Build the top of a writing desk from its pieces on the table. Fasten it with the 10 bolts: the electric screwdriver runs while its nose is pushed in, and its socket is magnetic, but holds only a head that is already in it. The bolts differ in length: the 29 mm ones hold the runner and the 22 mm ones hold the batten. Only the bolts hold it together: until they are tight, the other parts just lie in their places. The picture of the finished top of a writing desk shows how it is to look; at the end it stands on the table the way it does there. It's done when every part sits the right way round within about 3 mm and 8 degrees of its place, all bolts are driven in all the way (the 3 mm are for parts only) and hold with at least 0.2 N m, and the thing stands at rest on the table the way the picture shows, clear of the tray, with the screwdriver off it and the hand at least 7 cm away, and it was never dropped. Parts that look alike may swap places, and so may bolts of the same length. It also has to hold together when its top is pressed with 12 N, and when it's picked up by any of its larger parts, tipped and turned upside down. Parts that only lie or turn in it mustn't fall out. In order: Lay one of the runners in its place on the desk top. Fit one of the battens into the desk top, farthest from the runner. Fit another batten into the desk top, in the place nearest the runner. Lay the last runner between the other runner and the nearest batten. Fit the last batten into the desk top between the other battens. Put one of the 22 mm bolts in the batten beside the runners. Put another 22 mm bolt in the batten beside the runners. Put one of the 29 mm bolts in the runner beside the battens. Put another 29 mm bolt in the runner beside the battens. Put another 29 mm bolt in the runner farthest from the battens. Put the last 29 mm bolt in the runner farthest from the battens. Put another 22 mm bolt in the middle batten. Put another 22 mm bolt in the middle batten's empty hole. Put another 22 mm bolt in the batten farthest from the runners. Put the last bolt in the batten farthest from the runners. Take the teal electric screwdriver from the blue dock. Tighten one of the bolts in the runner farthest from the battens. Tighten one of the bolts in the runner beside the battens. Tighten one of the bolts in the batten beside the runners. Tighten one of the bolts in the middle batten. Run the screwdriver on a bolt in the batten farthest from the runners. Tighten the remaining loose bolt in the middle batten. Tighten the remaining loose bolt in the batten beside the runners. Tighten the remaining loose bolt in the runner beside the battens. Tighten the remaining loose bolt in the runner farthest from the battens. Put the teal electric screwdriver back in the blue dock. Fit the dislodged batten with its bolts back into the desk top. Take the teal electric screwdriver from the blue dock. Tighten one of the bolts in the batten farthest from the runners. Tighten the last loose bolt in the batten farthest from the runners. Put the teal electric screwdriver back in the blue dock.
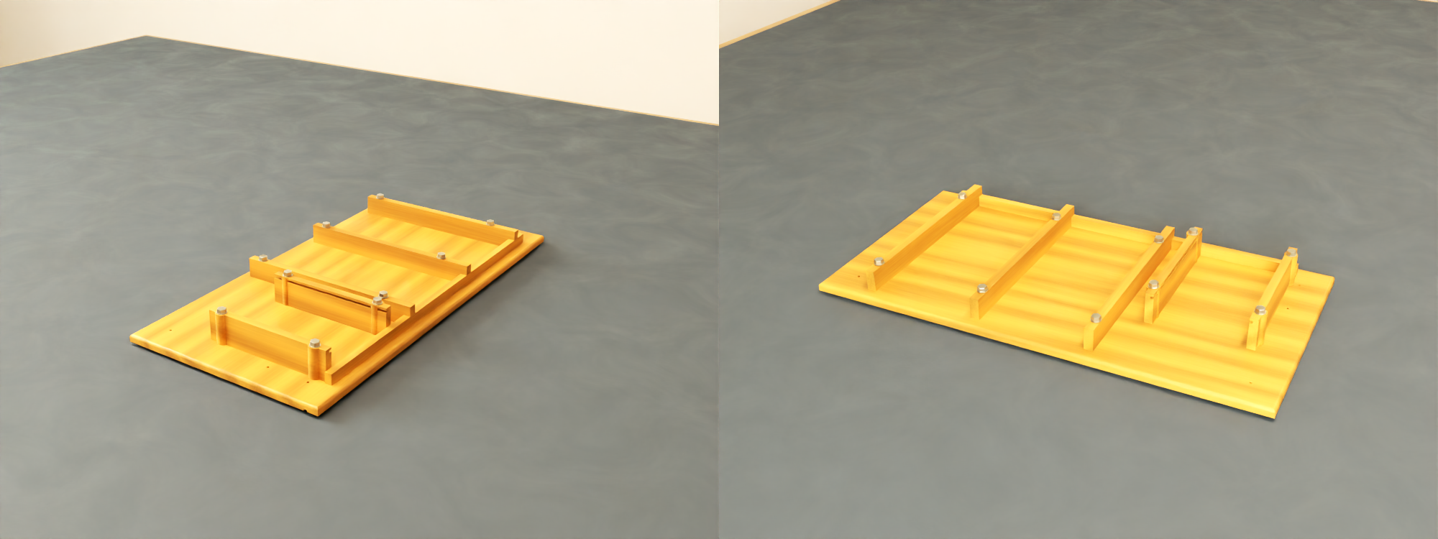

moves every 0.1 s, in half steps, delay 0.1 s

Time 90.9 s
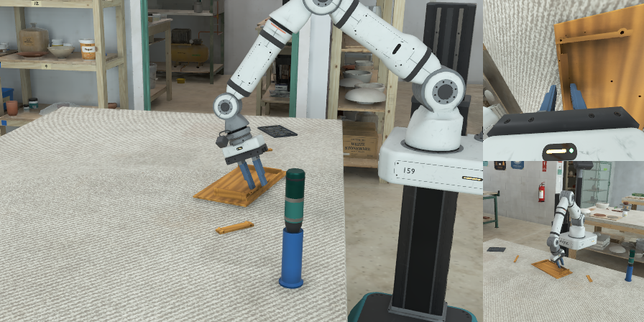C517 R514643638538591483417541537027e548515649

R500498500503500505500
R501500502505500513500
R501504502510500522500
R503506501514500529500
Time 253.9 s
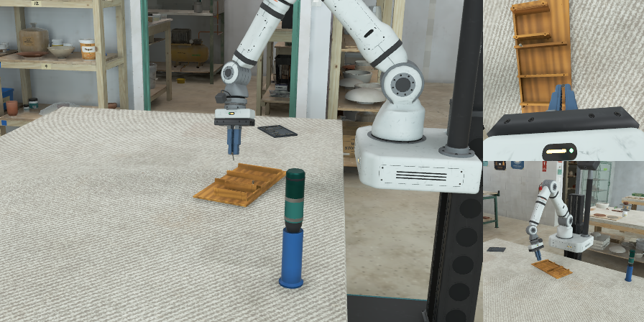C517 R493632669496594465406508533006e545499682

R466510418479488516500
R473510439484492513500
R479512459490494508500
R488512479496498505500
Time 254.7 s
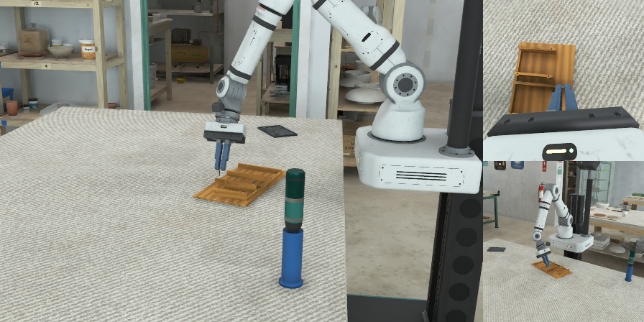C517 R486636651489587451403501524006e539504678

hold
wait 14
R500500500
R499504503
R497508504
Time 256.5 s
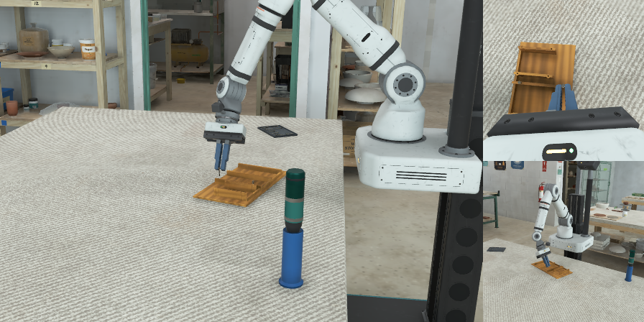C517 R486637652489587451403501524006e539504678

R497508502
R498506501
R500504500
R502504499
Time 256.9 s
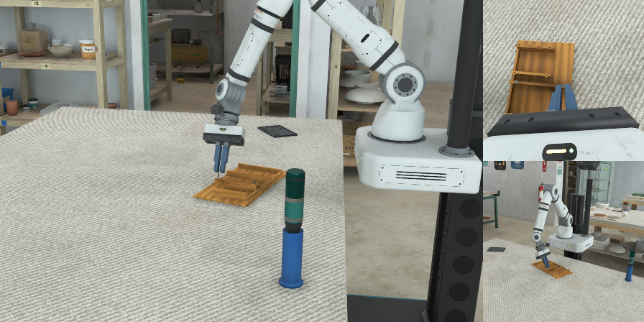C517 R485638652489587451403501524006e538505679

R502504499
R500504500
R501506502
R501508502
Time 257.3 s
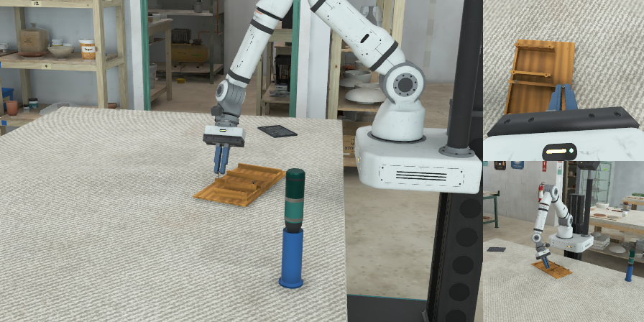C517 R485639652489587451403501524006e537506679

R500510500
R500510500
R502508499
R502506499
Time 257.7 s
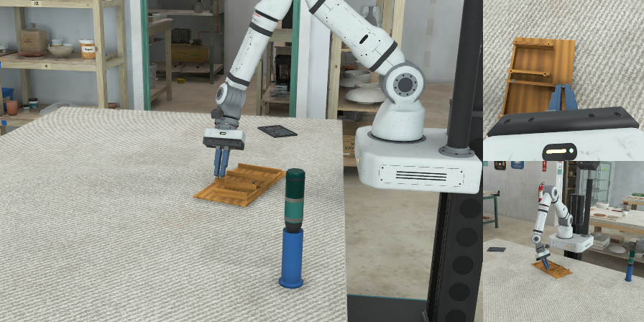C517 R485641652489587451403501524006e536507679

R500506500
hold
R499502498
hold
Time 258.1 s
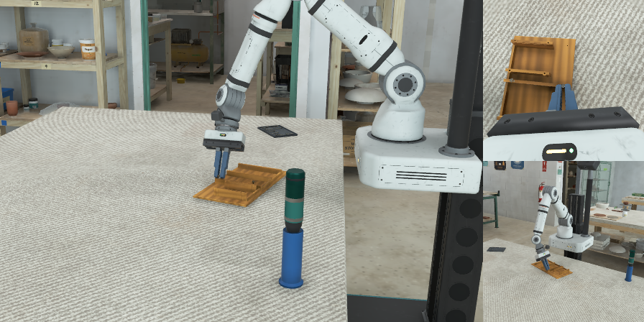C517 R485642652489587452403501524006e535508679

R502500499
R503500501
R501500502
hold
R498502501
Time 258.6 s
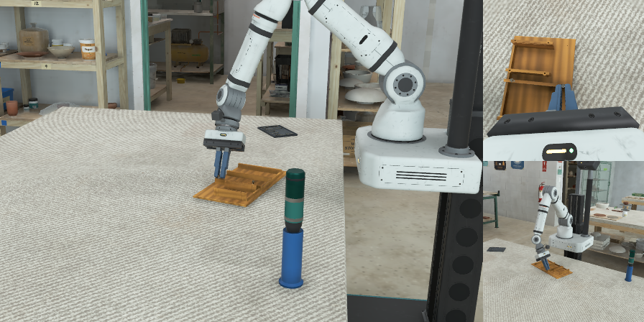C517 R485642652488587451403501525006e535508679

hold
R500502500
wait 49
R500500500
R500498500502500499514
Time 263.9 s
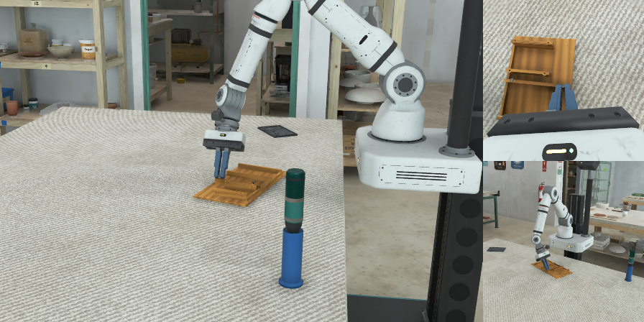C517 R485642652489587451403501524006e535508679

R500498500500500500505
hold
hold
hold
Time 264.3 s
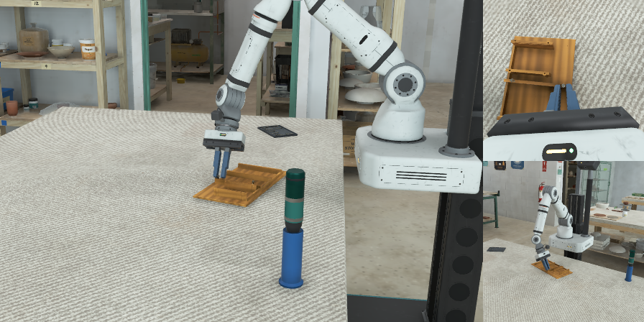C517 R485642652489587451403501524011e535508679

R500492500
R501484502
R501480502
R500480500
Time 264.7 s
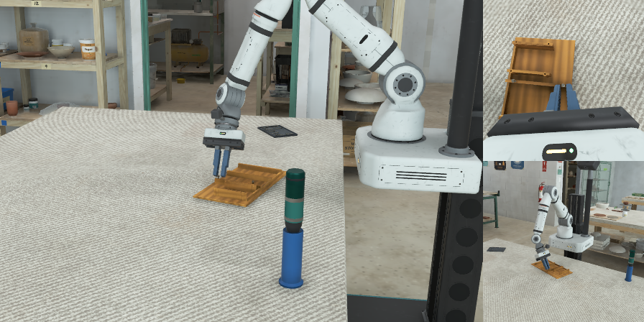C517 R485640652489587451403501524011e537506679

R499482498
R502484499
R505484509503500498500
R508482523506504494500
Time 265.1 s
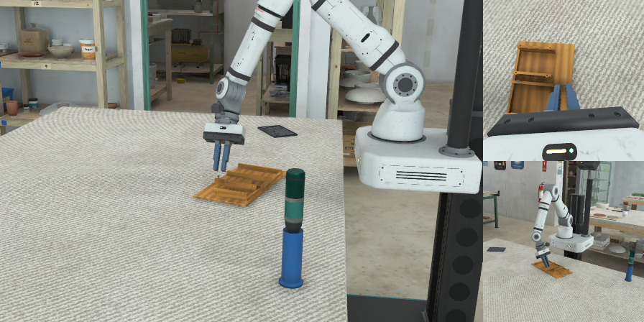C517 R485637652489587451403501524011e539504679

R516484546511508491500
R522486568516510487500
R528490587520514482500
R531496602524516477500
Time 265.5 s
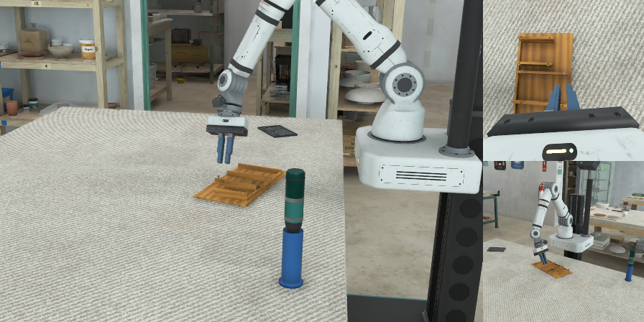C517 R489633663493591460405506531011e544500683

R535502609526518477500
R538504609528518476500
R538500609528518476500
R536496610528518476500
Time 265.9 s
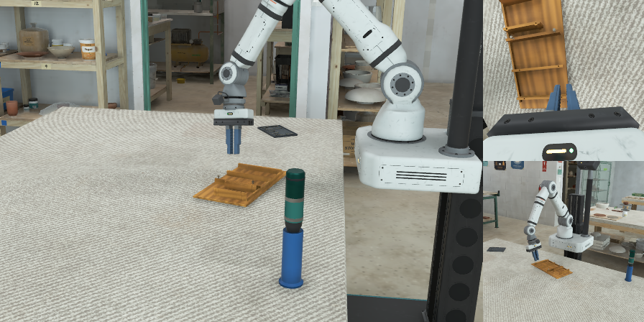C517 R497633686505597478412515545011e546499689

R534496611527518474500
R534498611527516474500
R539500611528516476500
R544500613528518476500
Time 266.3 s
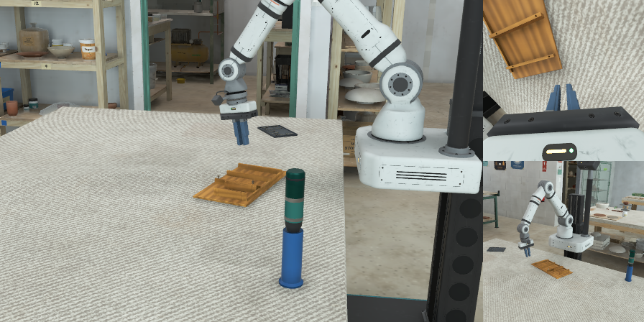C517 R504632710521598494421520559011e546501696

R546500612528518476500
R546502612528518476500
R542502609528518476500
R539502607528518476500
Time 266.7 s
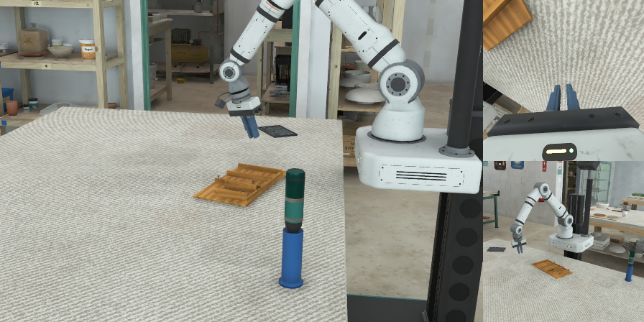C517 R514632733537592509434520572011e544506705

R534502607528516476500
R533504610527516474500
R533510610527518474500
R535516604526518477500
